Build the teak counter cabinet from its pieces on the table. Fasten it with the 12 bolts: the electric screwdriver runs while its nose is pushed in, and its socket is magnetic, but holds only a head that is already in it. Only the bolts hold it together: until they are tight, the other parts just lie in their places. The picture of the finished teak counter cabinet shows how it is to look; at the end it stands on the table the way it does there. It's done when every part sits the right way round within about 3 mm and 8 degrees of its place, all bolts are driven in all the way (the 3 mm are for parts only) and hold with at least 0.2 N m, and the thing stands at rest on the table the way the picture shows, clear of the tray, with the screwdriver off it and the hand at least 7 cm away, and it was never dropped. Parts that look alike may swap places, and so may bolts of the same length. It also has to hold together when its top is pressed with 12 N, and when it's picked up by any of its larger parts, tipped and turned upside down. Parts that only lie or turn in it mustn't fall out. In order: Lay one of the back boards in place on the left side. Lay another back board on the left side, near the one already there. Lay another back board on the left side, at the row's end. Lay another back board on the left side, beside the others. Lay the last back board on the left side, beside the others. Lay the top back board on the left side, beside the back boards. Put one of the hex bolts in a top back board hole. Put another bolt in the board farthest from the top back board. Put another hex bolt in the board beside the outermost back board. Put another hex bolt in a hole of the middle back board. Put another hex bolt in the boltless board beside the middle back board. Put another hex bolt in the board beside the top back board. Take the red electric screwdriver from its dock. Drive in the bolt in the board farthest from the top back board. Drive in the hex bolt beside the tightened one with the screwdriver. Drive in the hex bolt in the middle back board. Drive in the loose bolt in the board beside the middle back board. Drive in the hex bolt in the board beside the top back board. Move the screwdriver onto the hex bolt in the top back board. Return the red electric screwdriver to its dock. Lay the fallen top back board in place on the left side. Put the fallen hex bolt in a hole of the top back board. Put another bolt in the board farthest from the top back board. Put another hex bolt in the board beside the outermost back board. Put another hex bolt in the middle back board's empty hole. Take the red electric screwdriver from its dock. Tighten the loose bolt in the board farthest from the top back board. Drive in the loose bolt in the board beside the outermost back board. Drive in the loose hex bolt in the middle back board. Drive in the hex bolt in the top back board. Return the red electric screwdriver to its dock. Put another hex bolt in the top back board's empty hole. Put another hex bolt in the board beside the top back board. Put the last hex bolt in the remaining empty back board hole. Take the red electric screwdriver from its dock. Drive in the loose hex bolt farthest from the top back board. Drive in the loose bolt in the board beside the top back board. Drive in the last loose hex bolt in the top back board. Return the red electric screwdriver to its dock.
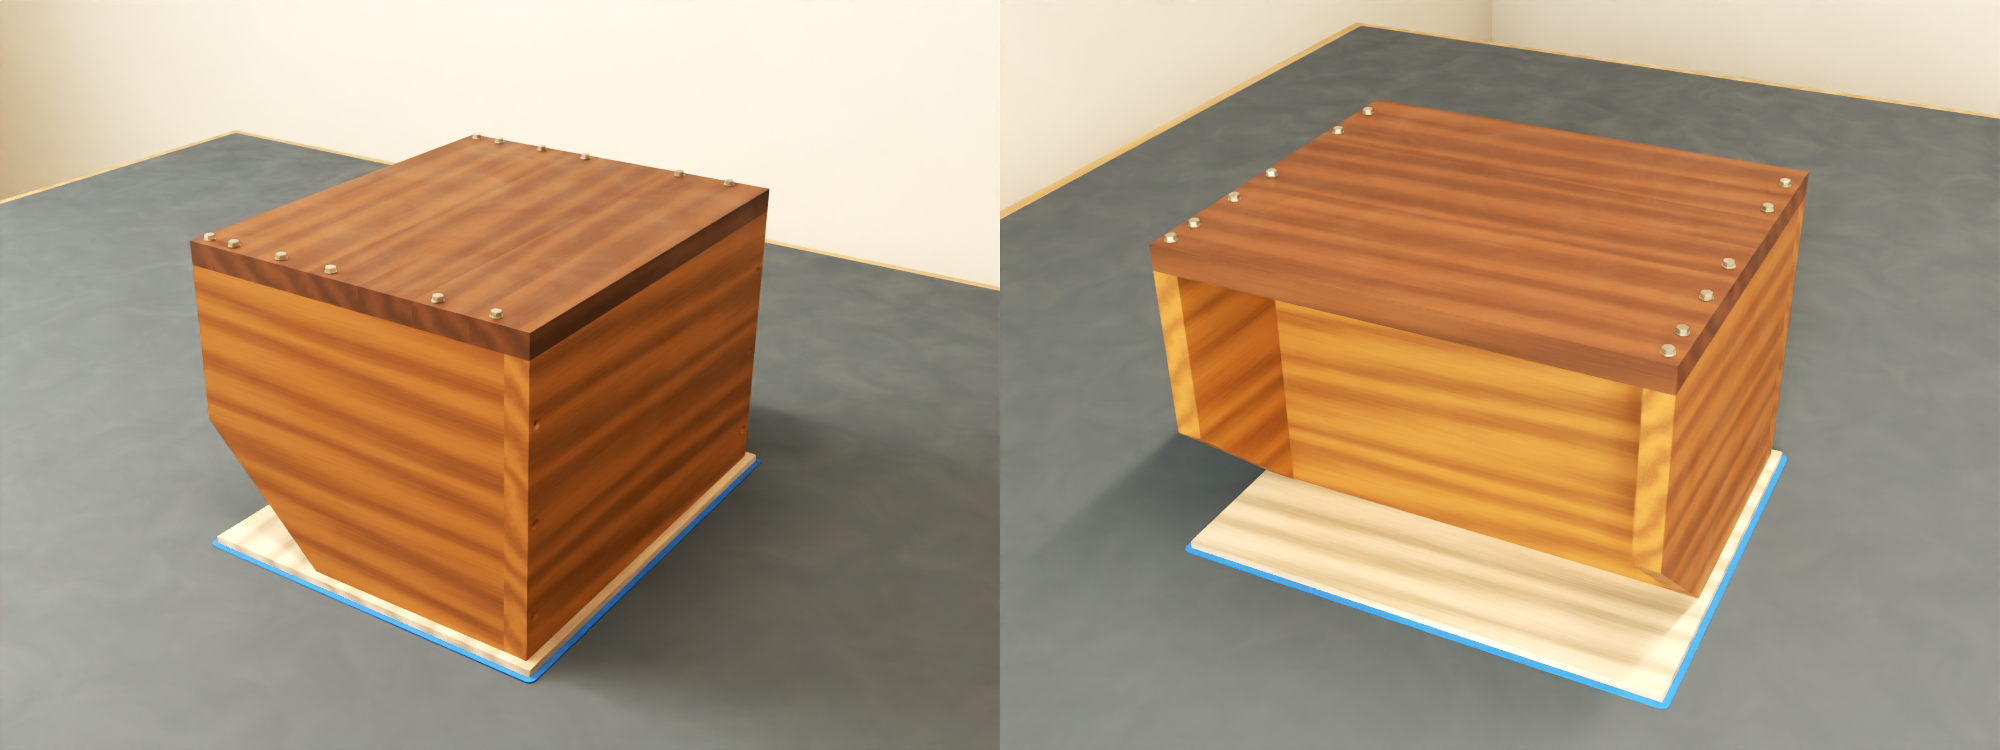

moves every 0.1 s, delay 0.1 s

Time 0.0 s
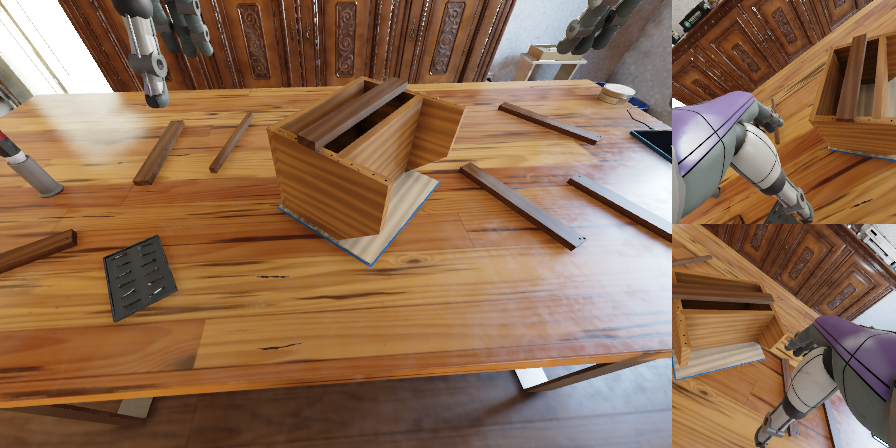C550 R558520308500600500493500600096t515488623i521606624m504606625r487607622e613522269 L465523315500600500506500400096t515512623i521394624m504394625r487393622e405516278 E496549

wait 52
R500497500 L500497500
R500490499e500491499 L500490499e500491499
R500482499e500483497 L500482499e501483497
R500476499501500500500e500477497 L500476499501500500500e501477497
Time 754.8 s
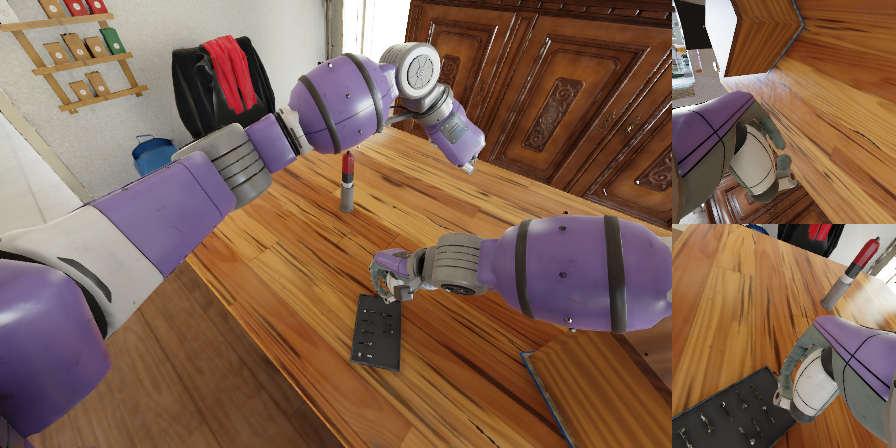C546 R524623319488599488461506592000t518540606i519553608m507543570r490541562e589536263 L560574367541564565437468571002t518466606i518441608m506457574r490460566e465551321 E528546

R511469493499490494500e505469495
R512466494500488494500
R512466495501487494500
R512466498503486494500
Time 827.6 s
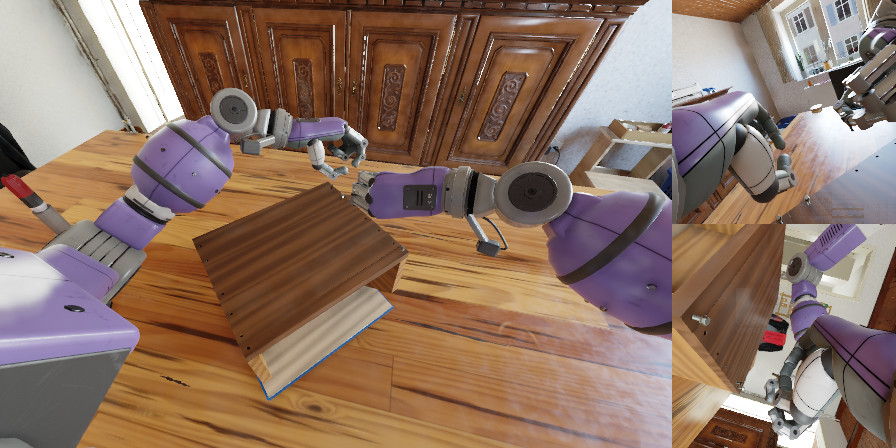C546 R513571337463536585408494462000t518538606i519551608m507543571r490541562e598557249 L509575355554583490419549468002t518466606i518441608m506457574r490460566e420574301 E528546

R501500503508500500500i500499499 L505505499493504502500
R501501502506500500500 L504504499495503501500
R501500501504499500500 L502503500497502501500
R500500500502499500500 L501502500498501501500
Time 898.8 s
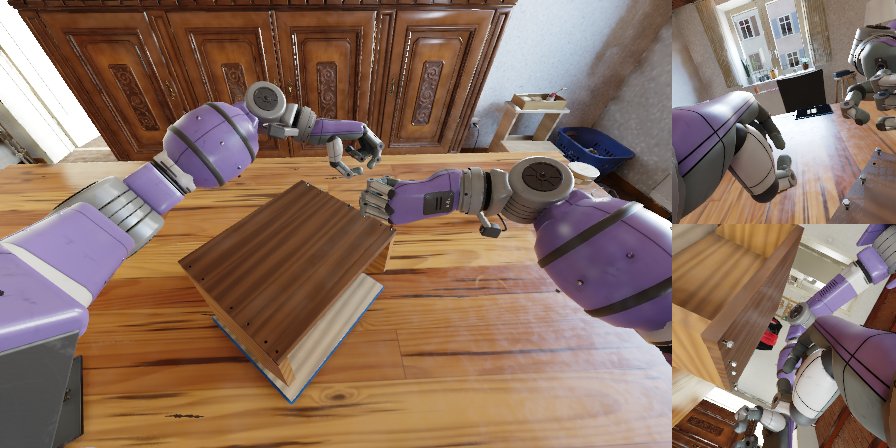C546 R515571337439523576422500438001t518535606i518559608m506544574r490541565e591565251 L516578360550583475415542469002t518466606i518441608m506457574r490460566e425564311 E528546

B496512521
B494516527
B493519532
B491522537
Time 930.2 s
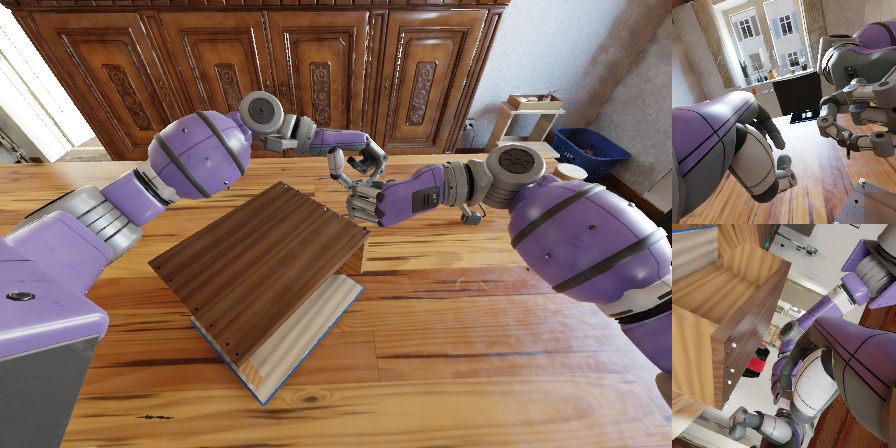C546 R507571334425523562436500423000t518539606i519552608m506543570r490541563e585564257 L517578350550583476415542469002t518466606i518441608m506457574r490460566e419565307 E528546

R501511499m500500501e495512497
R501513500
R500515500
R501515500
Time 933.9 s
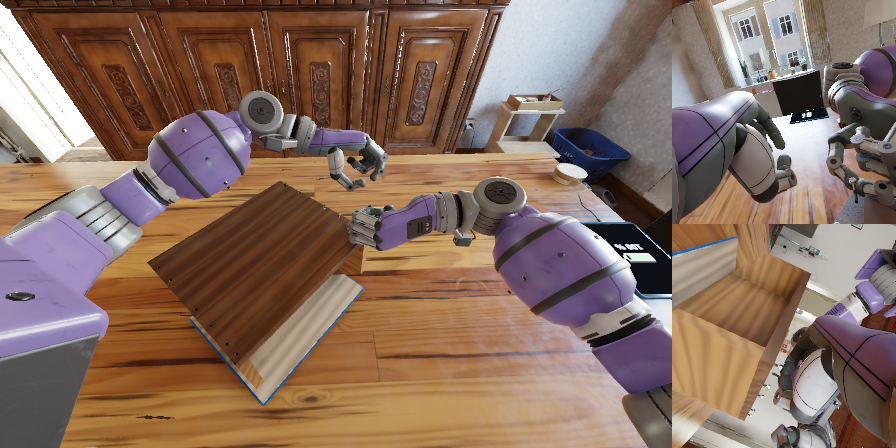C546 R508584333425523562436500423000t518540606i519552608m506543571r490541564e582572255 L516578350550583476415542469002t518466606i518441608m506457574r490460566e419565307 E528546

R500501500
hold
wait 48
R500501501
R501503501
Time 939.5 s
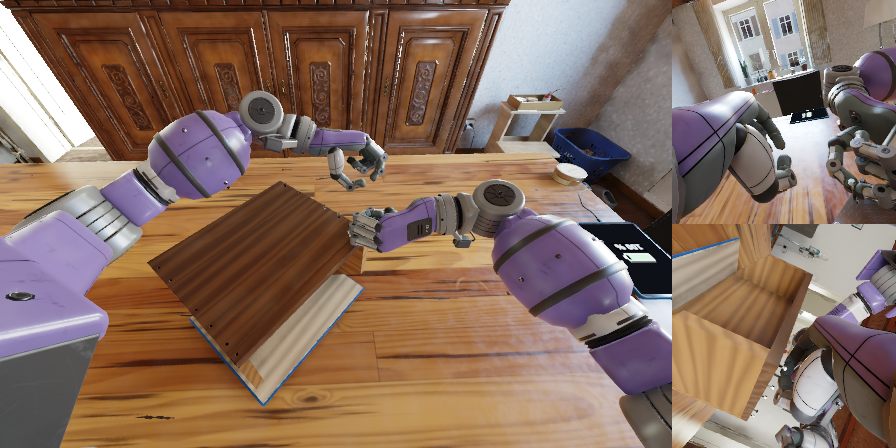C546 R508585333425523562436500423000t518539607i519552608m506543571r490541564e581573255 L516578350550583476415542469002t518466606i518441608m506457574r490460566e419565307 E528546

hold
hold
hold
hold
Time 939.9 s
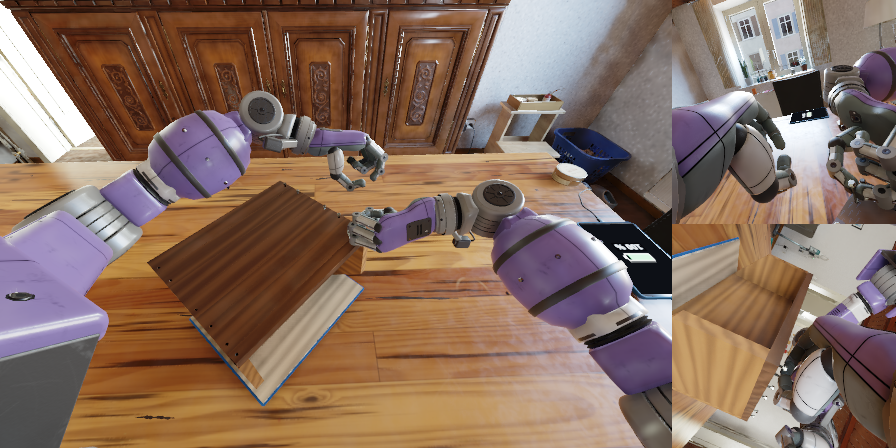C546 R508585333425523562436500423000t518540607i519552608m506543571r490541564e581573255 L516578350550583476415542469002t518466606i518441608m506457574r490460566e419565307 E528546

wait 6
R500498500
hold
hold
hold
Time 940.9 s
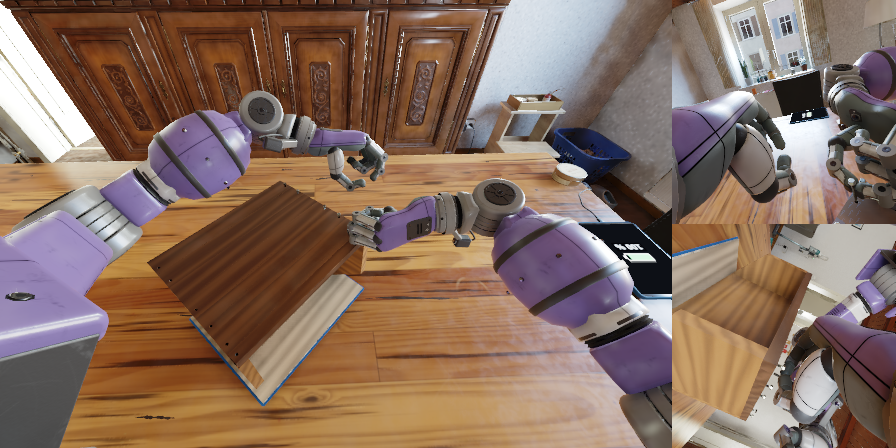C546 R508585333425523562436500423000t518540607i519552608m506543571r490541564e581573255 L516578350550583476415542469002t518466606i518441608m506457574r490460566e419565307 E528546

hold
hold
hold
hold
R500499500
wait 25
R500501500
hold
hold
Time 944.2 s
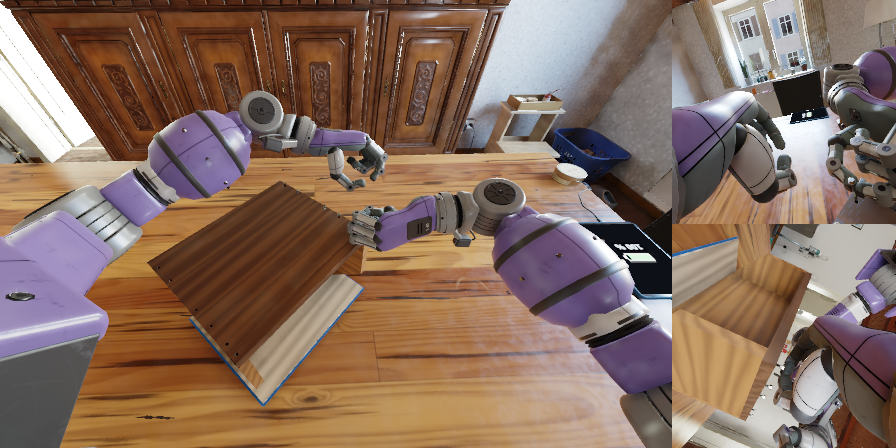C546 R508585333425523562436500423000t518540607i519552608m506543571r490541564e581572255 L516578350550583476415542469002t518466606i518441608m506457574r490460566e419565307 E528546

R499500500
R499501500
R499501500
hold
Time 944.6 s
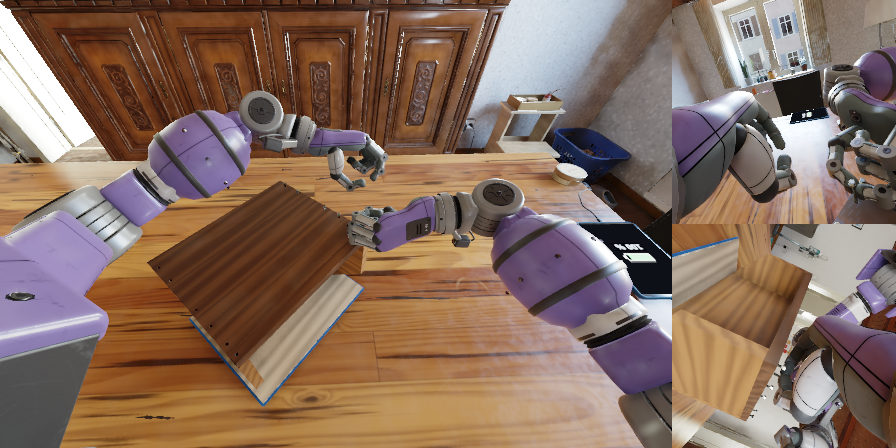C546 R508585333425523562436500423000t518540607i519552608m506543571r490541564e581573255 L516578350550583476415542469002t518466606i518441608m506457574r490460566e419565307 E528546

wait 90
R501501500
R502503500
hold
R500501500
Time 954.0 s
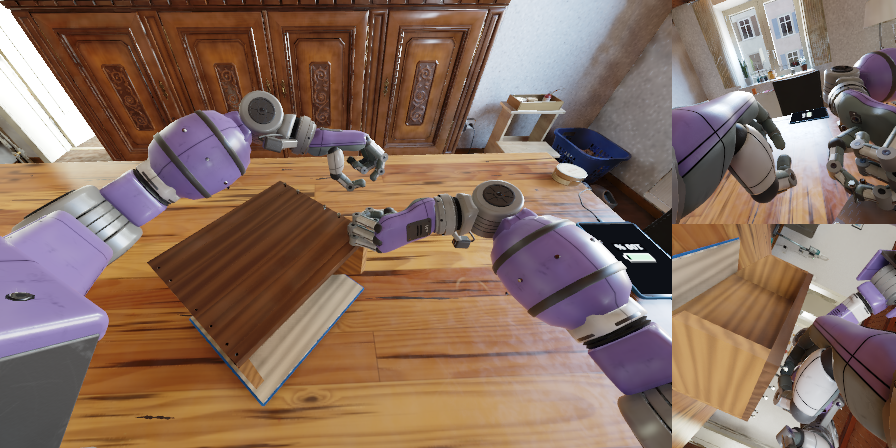C546 R508586333425523562436500423000t518540607i519552608m506543571r490541564e581573255 L516578350550583476415542469002t518466606i518441608m506457574r490460566e419565307 E528546

hold
hold
hold
hold
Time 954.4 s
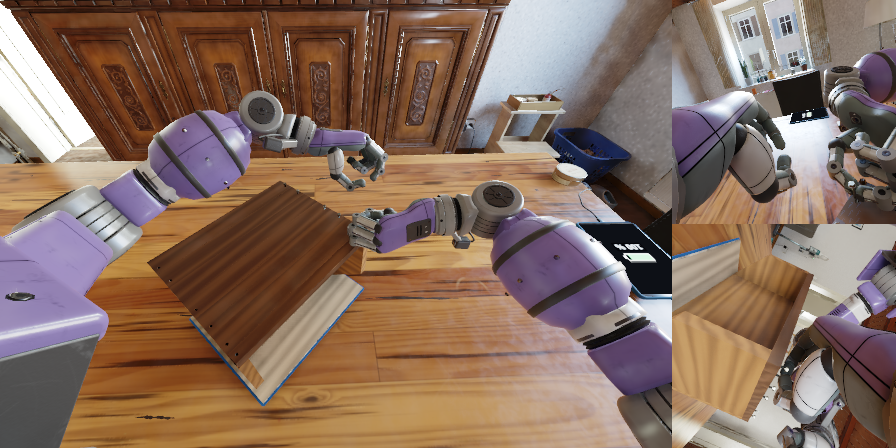C546 R508586333425523562436500423000t518540607i519552608m506543571r490541564e581573255 L516578350550583476415542469002t518466606i518441608m506457574r490460566e419565307 E528546

hold
hold
hold
hold
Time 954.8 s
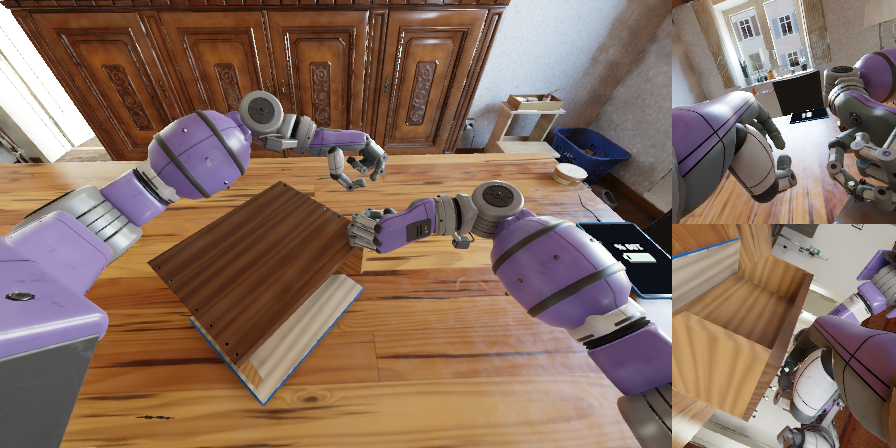C546 R508586333425523562436500423000t518540607i519552608m506543571r490541564e581573255 L516578350550583476415542469002t518466606i518441608m506457574r490460566e419565307 E528546

hold
hold
hold
hold
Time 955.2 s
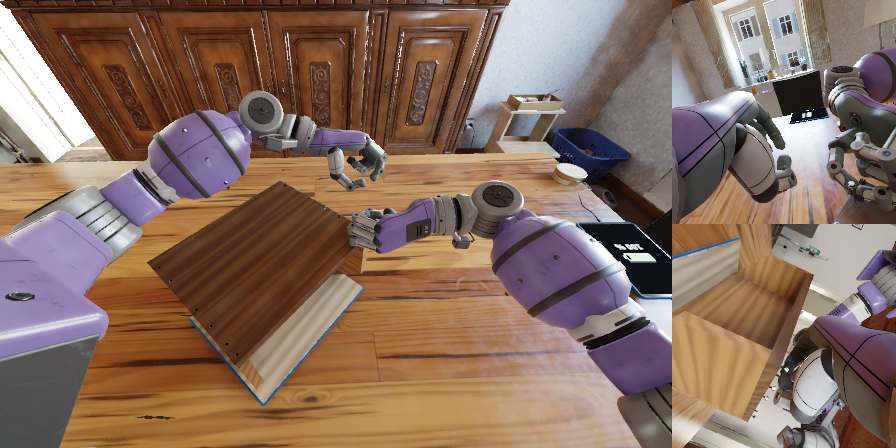C546 R508586333425523562436500423000t518540607i519552608m506543571r490541564e581573255 L516578350550583476415542469002t518466606i518441608m506457574r490460566e419565307 E528546

hold
Ri500499500
R500501500t500499500i500501500
hold
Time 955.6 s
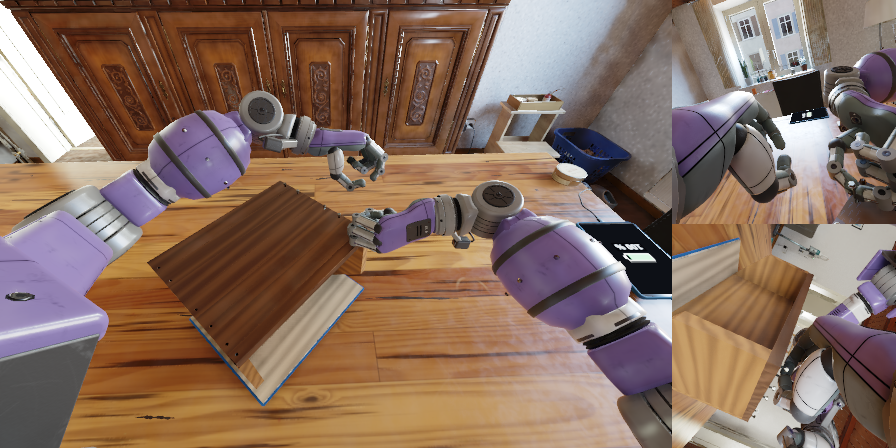C546 R508586333425523562436500423000t518540607i519552608m506543571r490541564e581573255 L516578350550583476415542469002t518466606i518441608m506457574r490460566e419565307 E528546

R500501500t500498500i500502500
Rt500495500i499506500m500500501r500500501
Rt500496500i499506500m500500502
Rr500500502
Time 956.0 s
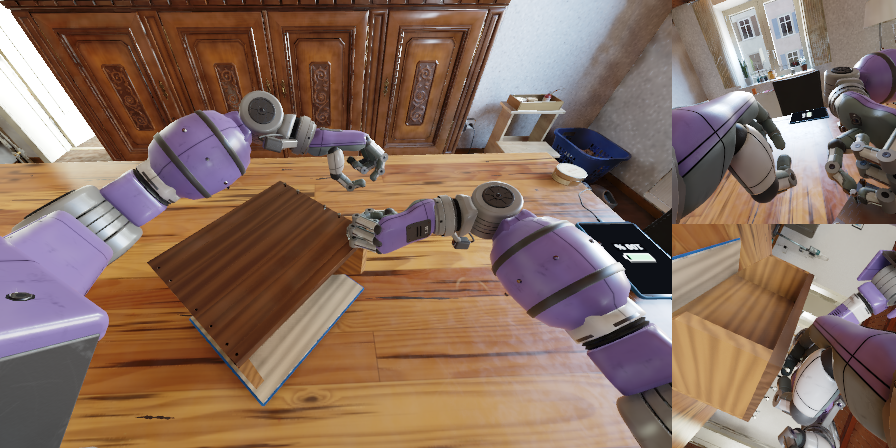C546 R508586333425523562436500423000t518536607i519556608m506543572r490541564e581573255 L516578350550583476415542469002t518466606i518441608m506457574r490460566e419565307 E528546

Rm500500502
hold
hold
R501500499
R502500498
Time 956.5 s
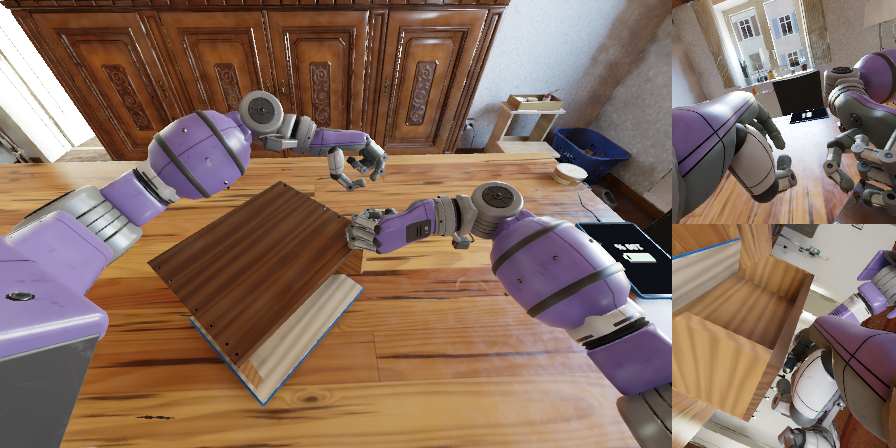C546 R508586333425523562436500423002t518534607i518559608m506543574r490541566e581573255 L516578350550583476415542469002t518466606i518441608m506457574r490460566e419565307 E528546

R504499497
R505498496
R505497495
R505495496
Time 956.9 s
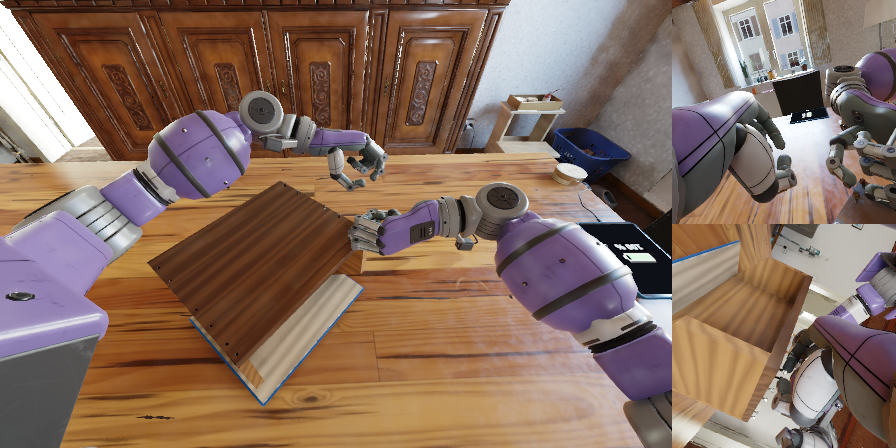C546 R509586332425523562436500423002t518534607i518559608m506543574r490541566e582573253 L516578350550583475415542469002t518466606i518441608m506457574r490460566e419565307 E528546

R503490498
R502484499e506491501
R501479500
R500477500
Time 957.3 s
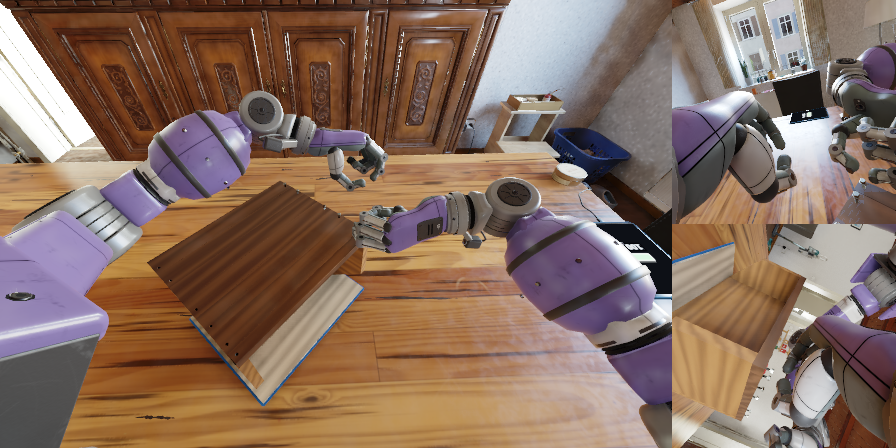C546 R511582331425523562436500423002t518534607i518559608m506543574r490541566e585572253 L517578350550583476415542469002t518466606i518441608m506457574r490460566e419565307 E528546

R500479500
R500482499
R500489500
R500496500
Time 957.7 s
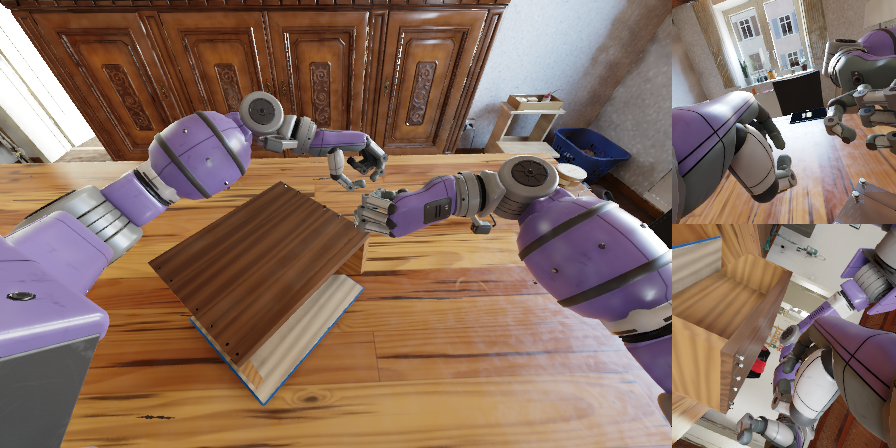C546 R511573331425523562436500423002t518534607i518559608m506543574r490541566e587568254 L517579350550583475415542469002t518466606i518441608m506457574r490460566e419565307 E528546

hold
hold
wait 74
L500499500501500500500
L500497502503498499500
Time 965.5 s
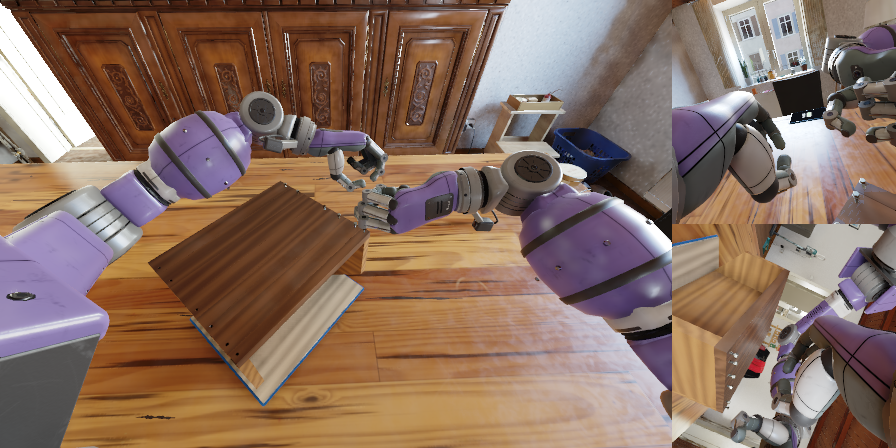C546 R511572331425523562436500423002t518534607i518559608m506543574r490541566e587568254 L517579350550583476415542469002t518466606i518441608m506457574r490460566e419565307 E528546

L500493504507496499500
L500488506512494498500
L500484508517491496500
L499482509520490496500
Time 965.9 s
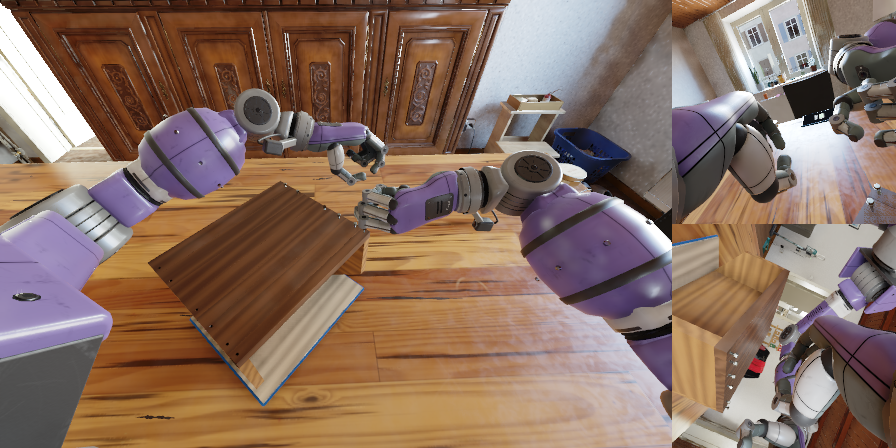C546 R511572331425523562436500423002t518534607i518559608m506543574r490541566e587568254 L517575353553584491418549469002t518466606i518441608m506457574r490460566e417564306 E528546

L497481510520489496500
L493482512518487495500
L487484512516485494500
L479486513512483494500
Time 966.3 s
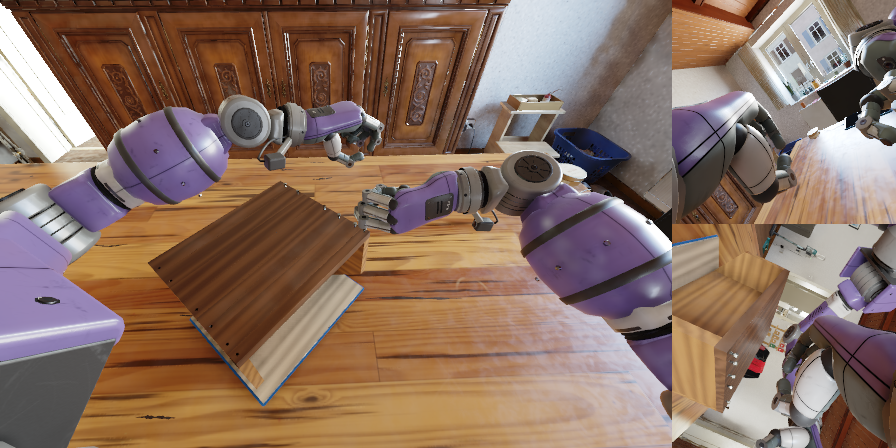C546 R511572331425523562436500423002t518534607i518559608m506543574r490541566e586568254 L514566359557578525428563470002t518466606i518441608m506457574r490460566e409561302 E528546

L471488513508481494500
L464491513502480495500
L460496512496480497500
L457501511491481499500
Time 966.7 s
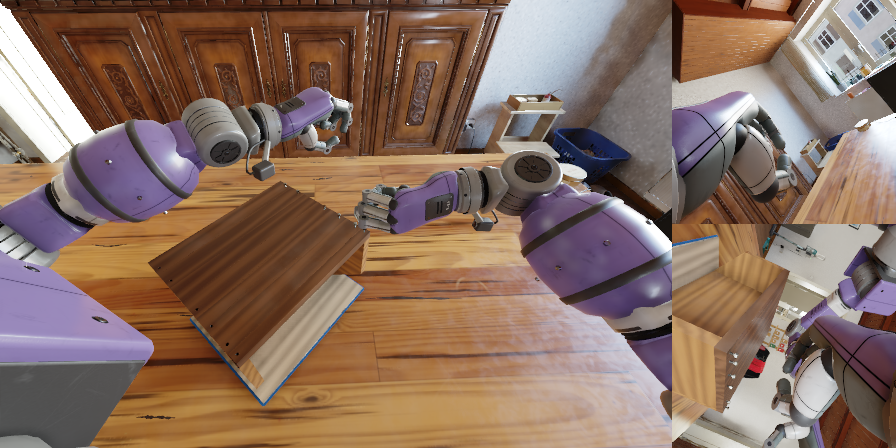C546 R511572331425523562436500423002t518534607i518559608m506543574r490541566e587568254 L501561365553571547443570458002t518466606i518441608m506457574r490460566e401561294 E528546

L456505510488482501500e486497484
L457506509485484503500
L461507507485486503500
L472505505489490503500
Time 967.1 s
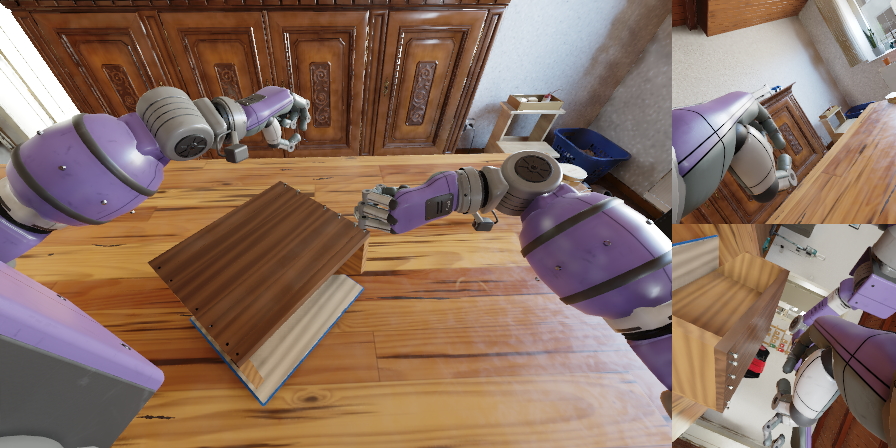C546 R511572331425523562436500423002t518534607i518559608m506543574r490541566e587568254 L482563369540580544456559433002t518466606i518441608m506457574r490460566e395559287 E528546

L482504503493493502500
hold
L498501500
hold
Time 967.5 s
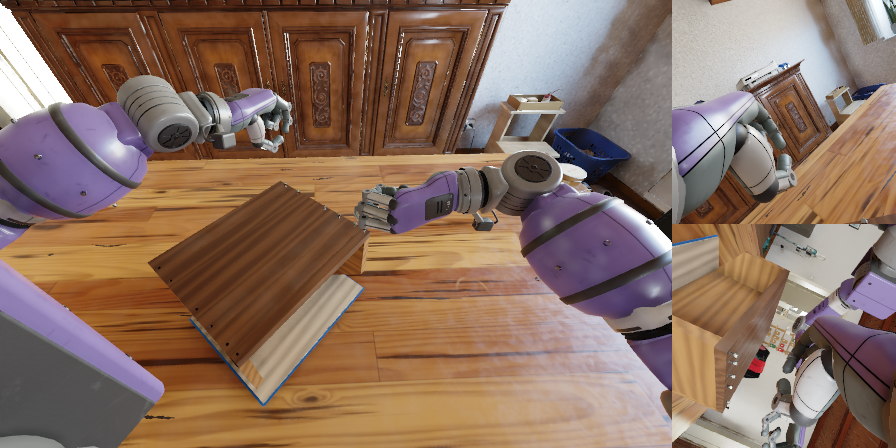C546 R511572331425523562436500423002t518534607i518559608m506543574r490541566e587568254 L475565370535584540461552424002t518466606i518441608m506457574r490460566e392556286 E528546

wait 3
Lt500501503i500497504m500500502
Lt500509511i499486513m499498516
Lt500526518i500469517m499485536
Lt499538515i503464512m499453546
Lt499536506i505470503m500442533
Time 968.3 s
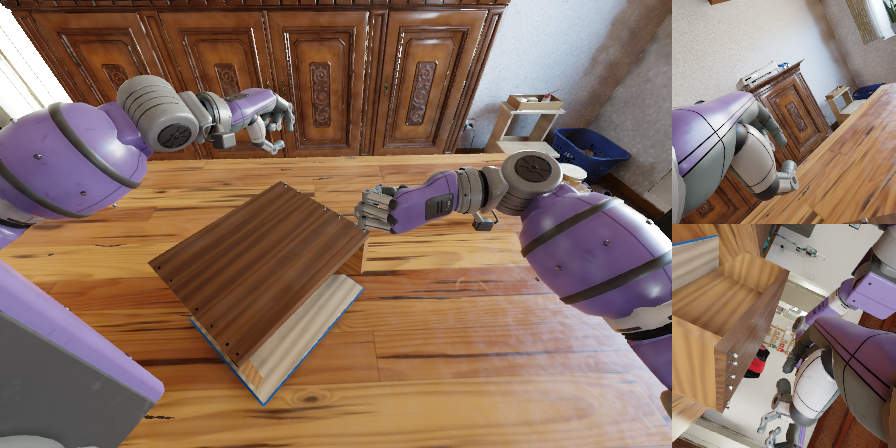C546 R511572331425523562436500423002t518534607i518559608m506543574r490541566e587568254 L475565370535585540461552424021t518476618i517425622m505455593r490460566e392556286 E528546

Lt498521499i505488499m501459513
Lt498509498i504494498m501477501
Li502496499
hold
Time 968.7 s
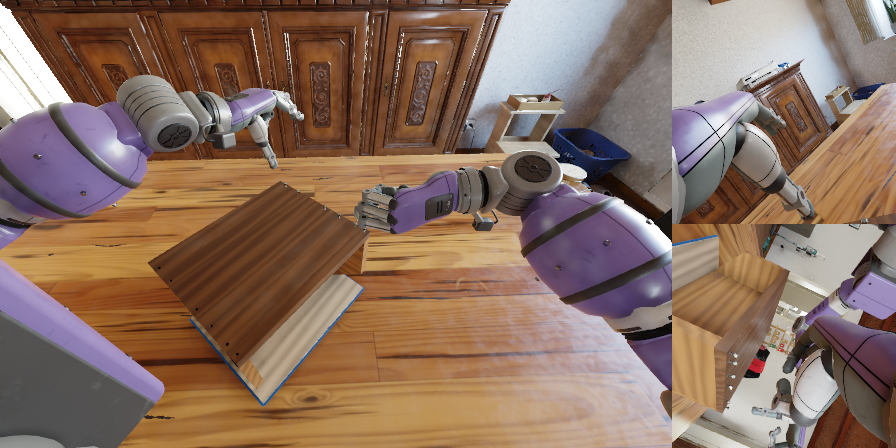C546 R511572331425523562436500423002t518534607i518559608m506543574r490541566e587568254 L475565370535585540461552424096t516511624i523399626m506399626r490460566e392556286 E528546

hold
B500501501
B499503505
B498507510
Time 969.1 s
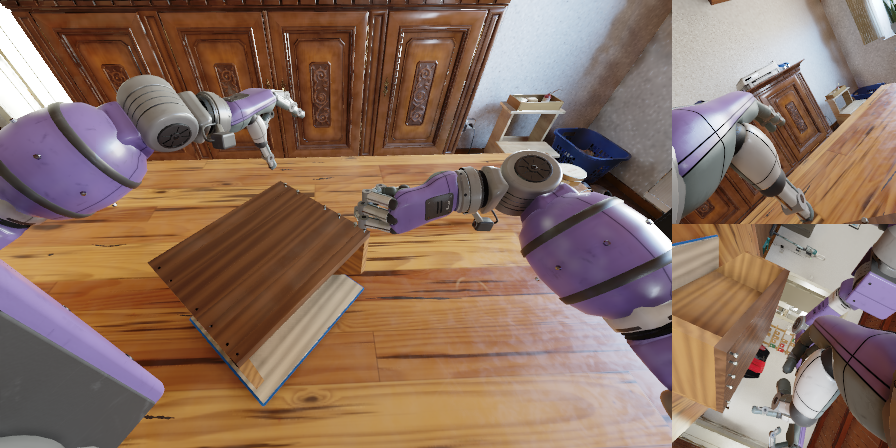C546 R511572331425523562436500423002t518534607i518559608m506543574r490541566e586568254 L475565370535585540461552424096t515512623i524394624m506394626r490460566e392556286 E528546

B498511514
B497515519
B496518524
B495522529
